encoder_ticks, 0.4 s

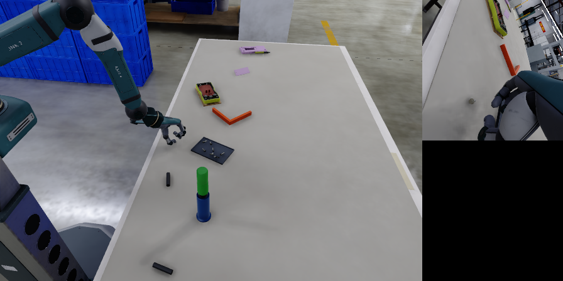R joints 59 62 107 -33 -32, 343 -478 784, -17 -32 -93, 83 -56 4, 8, tips 17 30 106, 18 63 108, 6 44 74. Torso joints 710. Base. Camera -497 -729 1551, 74 10 -66, 14 -99 0
2719,2754,3269,1668,1688,8,17,30,106,18,63,108,6,44,74,710,0,0,2048

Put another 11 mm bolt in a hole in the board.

2699,2794,3305,1482,1541,2,18,35,104,19,59,106,6,44,71,710,0,0,2048
